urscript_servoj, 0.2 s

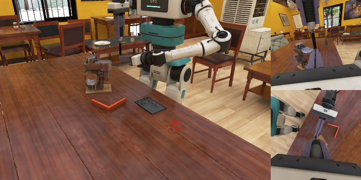R joints 100 12 -83 88 -80 99 -22, 432 -1 321, -1 0 -100, 98 18 0, 30. L joints 49 49 -74 96 -31 42 -97, 431 9 199, 0 -98 -20, -100 0 1, 3. Torso joints 405. Base. Camera 1214 818 553, -67 -60 -44, -67 74 1
servoj([1.7523, 0.2098, -1.4460, 1.5432, -1.3876, 1.7314, -0.3906]) # right
rq_move(195) # right
servoj([0.8465, 0.8466, -1.2934, 1.6712, -0.5456, 0.7416, -1.6886]) # left
rq_move(249) # left
set_torso([0.405])
set_base([0.000, 0.000, 0.0000])

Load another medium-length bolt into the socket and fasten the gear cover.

servoj([1.7673, 0.2151, -1.4678, 1.5496, -1.3738, 1.7105, 0.0186]) # right
rq_move(255) # right
servoj([0.8469, 0.8468, -1.2911, 1.6730, -0.5427, 0.7419, -1.6896]) # left
rq_move(254) # left
set_base([0.000, 0.000, -0.0005])
